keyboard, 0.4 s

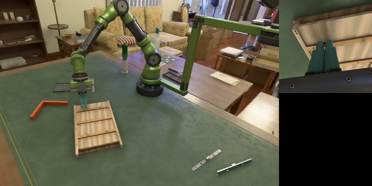R -241 516 692, 10 95 -28, 95 0 32, 6. Camera 1331, 3 53 85, 100 -5 0

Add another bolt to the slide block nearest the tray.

> a1 w1 x6
